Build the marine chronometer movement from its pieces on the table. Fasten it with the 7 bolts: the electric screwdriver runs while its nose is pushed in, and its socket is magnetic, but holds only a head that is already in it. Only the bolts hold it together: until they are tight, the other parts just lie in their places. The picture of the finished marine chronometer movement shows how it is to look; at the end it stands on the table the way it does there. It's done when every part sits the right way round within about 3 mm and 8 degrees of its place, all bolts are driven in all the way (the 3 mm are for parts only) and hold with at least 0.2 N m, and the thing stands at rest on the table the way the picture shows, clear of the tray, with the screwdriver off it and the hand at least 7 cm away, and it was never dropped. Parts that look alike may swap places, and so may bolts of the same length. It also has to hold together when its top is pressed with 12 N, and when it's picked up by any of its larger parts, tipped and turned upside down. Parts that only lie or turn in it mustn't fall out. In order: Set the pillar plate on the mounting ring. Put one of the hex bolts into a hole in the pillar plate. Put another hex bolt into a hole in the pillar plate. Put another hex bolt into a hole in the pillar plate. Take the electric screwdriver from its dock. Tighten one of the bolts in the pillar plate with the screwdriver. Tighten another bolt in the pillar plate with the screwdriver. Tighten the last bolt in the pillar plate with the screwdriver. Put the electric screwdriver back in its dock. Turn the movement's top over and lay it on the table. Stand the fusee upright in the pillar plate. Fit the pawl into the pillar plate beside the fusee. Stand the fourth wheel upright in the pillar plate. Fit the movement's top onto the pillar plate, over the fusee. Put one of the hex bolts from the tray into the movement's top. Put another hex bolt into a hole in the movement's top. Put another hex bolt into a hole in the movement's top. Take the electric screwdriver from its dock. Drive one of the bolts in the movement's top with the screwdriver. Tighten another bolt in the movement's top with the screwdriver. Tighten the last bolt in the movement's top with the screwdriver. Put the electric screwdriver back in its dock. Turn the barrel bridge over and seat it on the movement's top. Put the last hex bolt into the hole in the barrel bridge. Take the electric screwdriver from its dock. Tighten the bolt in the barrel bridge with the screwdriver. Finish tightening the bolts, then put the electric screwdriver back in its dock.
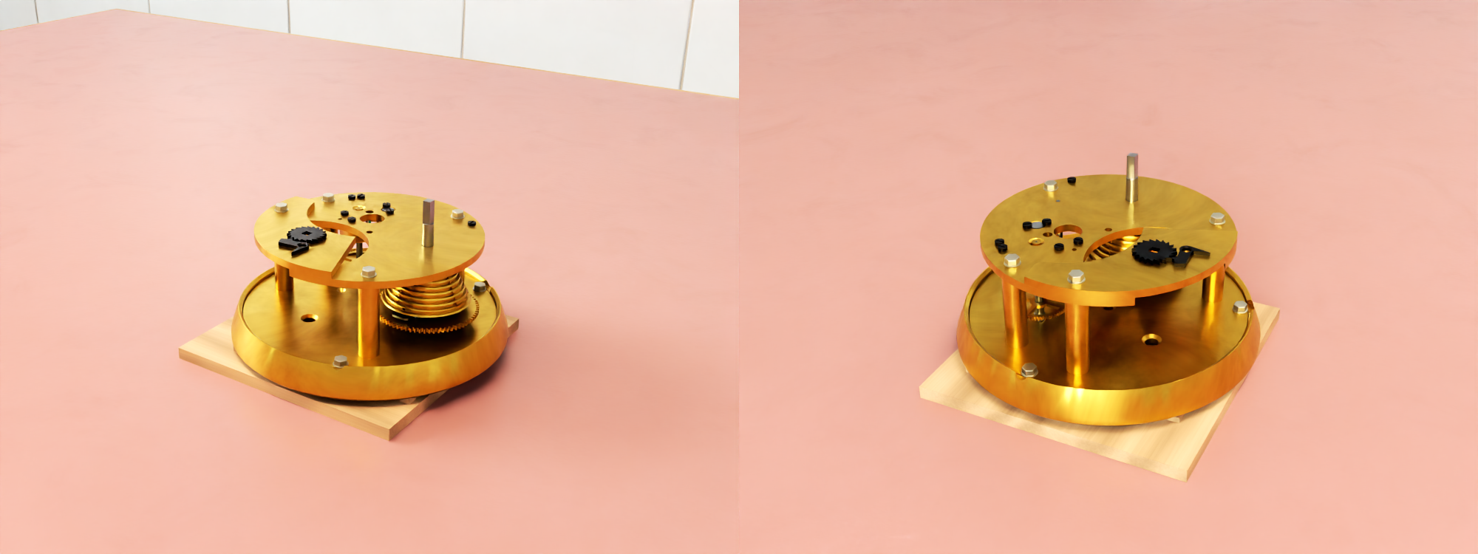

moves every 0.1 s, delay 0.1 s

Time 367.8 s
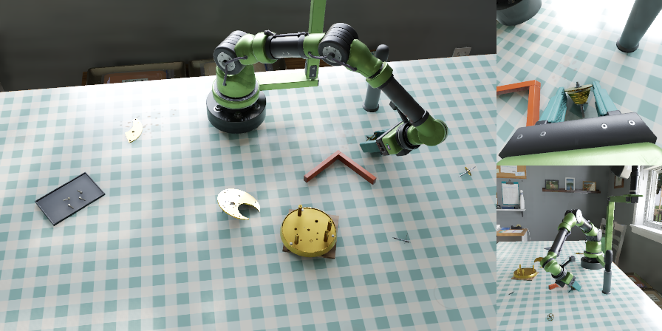C550 R581799524452571552573500568050e550715521

R501486495496501499500
R501486492492502498500
R500488490489502497500
R501491486486502497500
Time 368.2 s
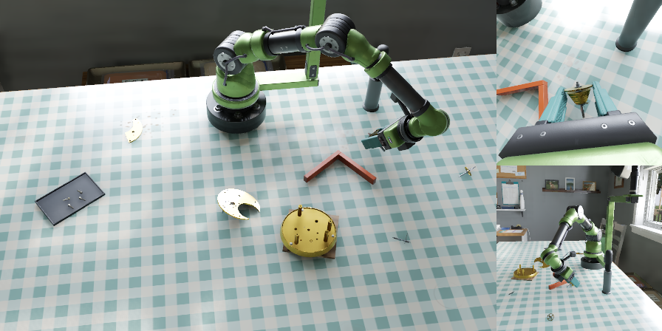C550 R581793521455578544575506566050e547708524

R502494483484503496500
R501496483483504495500e489482507
R501497483483504495500
R501498483484504495500e489485506
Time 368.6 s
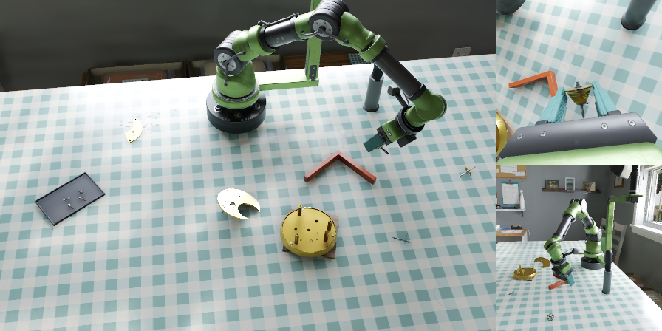C550 R581791515462588528578515560050e543702527

R501498484484504494500e488486504
R501498483484504494500
R501498482484504494500e489487506
R501499482484504493500
